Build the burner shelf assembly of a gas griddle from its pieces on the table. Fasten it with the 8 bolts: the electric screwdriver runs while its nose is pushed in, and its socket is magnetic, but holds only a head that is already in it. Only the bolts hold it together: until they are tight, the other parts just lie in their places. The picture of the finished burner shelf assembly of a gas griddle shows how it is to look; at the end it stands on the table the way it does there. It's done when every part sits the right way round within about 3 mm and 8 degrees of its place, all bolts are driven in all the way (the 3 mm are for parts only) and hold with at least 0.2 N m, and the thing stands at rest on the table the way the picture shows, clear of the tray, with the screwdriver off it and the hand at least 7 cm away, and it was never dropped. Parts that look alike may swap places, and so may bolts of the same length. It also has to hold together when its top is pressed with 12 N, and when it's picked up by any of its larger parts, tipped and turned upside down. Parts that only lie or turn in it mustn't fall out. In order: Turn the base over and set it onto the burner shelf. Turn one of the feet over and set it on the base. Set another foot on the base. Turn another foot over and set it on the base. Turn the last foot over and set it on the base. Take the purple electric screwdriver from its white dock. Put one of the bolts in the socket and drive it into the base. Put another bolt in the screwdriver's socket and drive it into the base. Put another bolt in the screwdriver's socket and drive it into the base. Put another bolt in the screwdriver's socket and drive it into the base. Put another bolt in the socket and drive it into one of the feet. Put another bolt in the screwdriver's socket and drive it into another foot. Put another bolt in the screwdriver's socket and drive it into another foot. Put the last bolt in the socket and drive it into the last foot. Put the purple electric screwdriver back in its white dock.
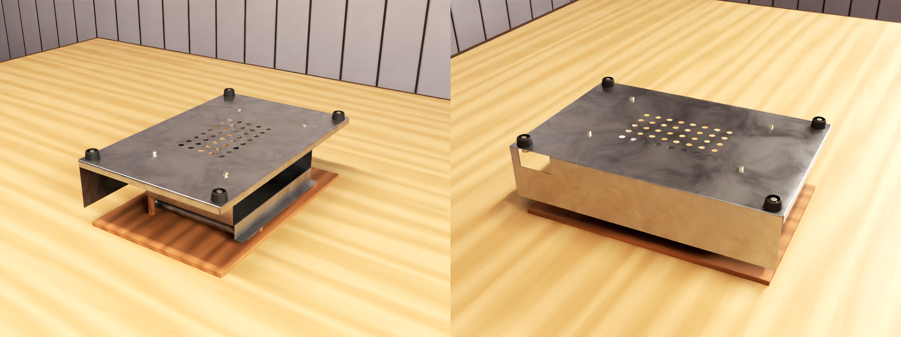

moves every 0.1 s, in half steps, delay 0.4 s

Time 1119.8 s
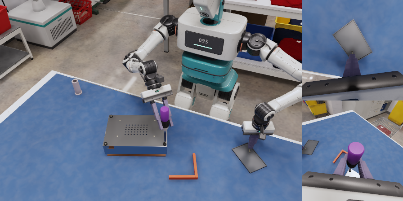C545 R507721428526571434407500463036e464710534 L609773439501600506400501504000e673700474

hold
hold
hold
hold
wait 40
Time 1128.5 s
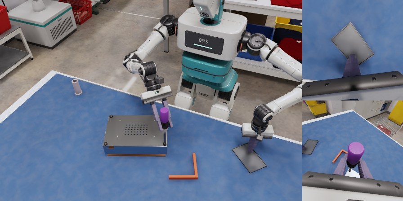C545 R506723428526570434407500463036e464710534 L609777436500600500401500513000e673701474

L499506490
L501504496
L500500500
L501492504501500499500
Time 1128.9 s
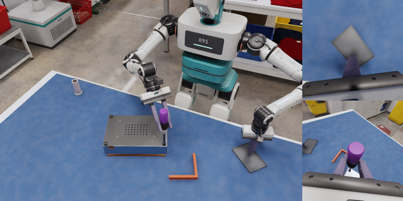C545 R506724428526570434407500463036e464711535 L609778434500600500401500513000e672701473

L501482510504502499514
L500476514508500500509
L501480513508500500500
hold
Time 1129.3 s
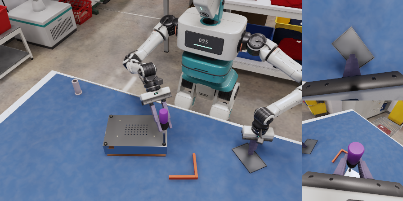C545 R506724428526571434407500463036e464711535 L609777433501600501401501513000e672702473

L501498501
hold
hold
hold
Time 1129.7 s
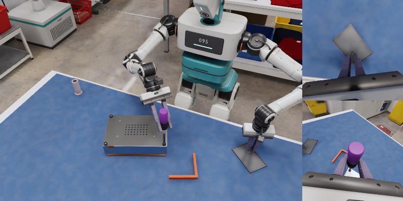C545 R506724428526571434407500463036e464711535 L609773435501600505401500514014e672701472

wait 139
L500502500
R500500500 L499508501500498500500
R500502500 L499516501
R499504499 L500520500
R499502499 L501520501
R503502500 L501518501
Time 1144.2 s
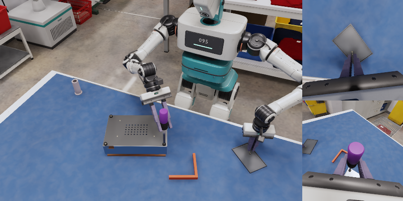C545 R506724428526571434407500463036e464711535 L609774435501600505401500514008e672701472

L500514500
R503502503 L501508499
R501504504 L501504499
R499504504
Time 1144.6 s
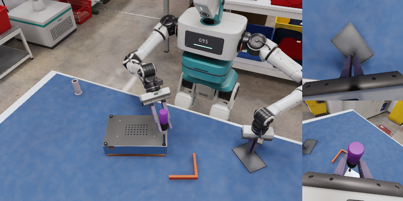C545 R506724428526570434407500463036e464711535 L609778436501600506401500513008e671702472

hold
R497504500
hold
R497504497
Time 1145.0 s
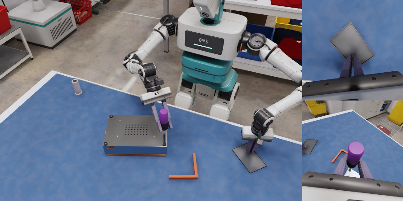C545 R506724428526570433407500463036e464712535 L609779436501600505401500513008e671703473

hold
R500504497
R503504497
R504504499
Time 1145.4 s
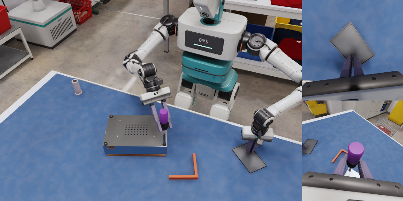C545 R506724428527570434407500463036e464712535 L609779436501600505401500513008e671703473

R503504500
R501504501
R500502503
R499502501
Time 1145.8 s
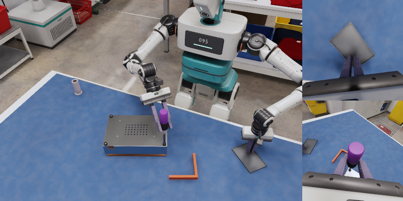C545 R506724428526571434407500463036e464712535 L609779436501600505401500513008e671703473

hold
R499504499
hold
hold
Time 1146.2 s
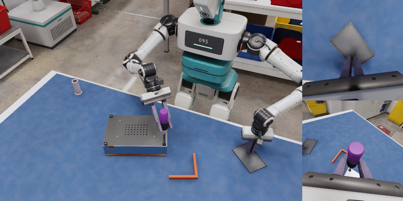C545 R506724428526570433407500463036e464712535 L609779436501600505401500513008e671703473

R501504499
hold
hold
hold
hold
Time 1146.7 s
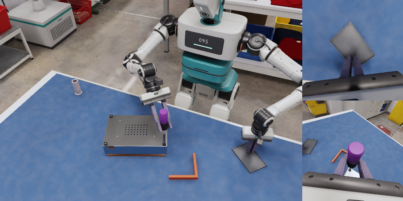C545 R506724428526570434407500463036e464712535 L609779436501600505401500513008e671703473

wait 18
L501504499501498499492
hold
hold
R499506499
hold
hold
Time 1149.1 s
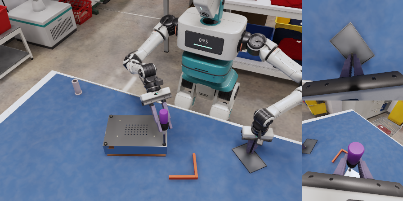C545 R506724428526570434407500463036e464712535 L609779436501600506401500513008e671703472

hold
hold
R500506500
R499508499
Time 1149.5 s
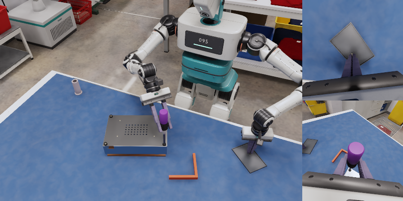C545 R506725428526570434407500463036e464712535 L609779436501600506401500512002e671703472

hold
hold
hold
hold
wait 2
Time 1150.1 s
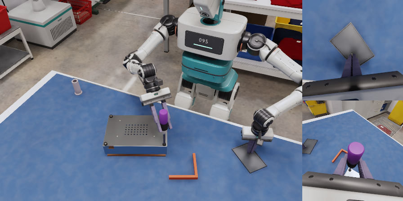C545 R506725428526570434407501463036e464712535 L609779436501600506401500512002e671703472

hold
hold
hold
hold
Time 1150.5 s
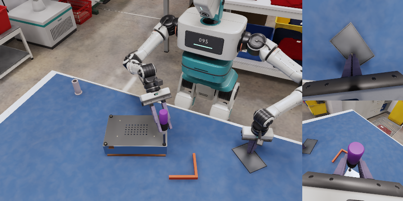C545 R506725428526570434407500463036e464712535 L609779436501600506401500512002e671703472

hold
hold
hold
hold
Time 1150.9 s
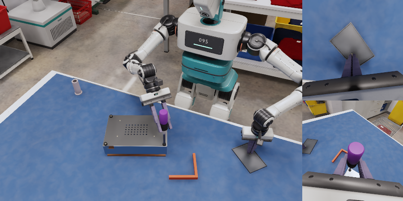C545 R506725428526570434407500463036e464712535 L609779436501600506401500512002e671703472

hold
hold
hold
hold
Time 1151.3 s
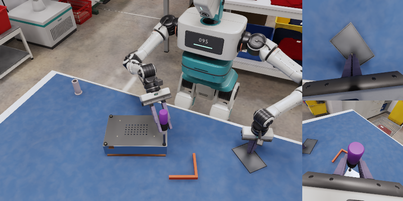C545 R506725428526570434407500463036e464712535 L609779436501600506401500512002e671703472

hold
hold
hold
hold
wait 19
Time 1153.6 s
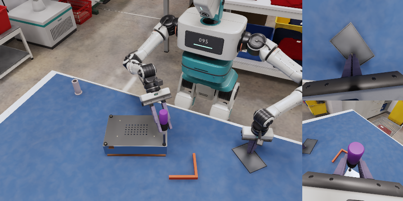C545 R506725428526570434407500463036e464712535 L609779436501600506401500512002e671703472

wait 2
L501500501
R499506499 L500488500
R499508499 L494474500499504501500
L476462501497512506500
L452456503497520511500
L426460505496530518500
L405466507493538524500
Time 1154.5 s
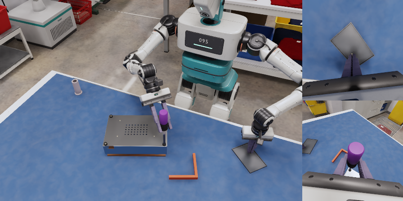C545 R506725428526570434407501463036e464712535 L609777436501600506401500513002e671702472

R500506500 L394470509490542527500
L391468509487542530500
L392468508484540532500
R500506500 L395470505484540532500e480506489
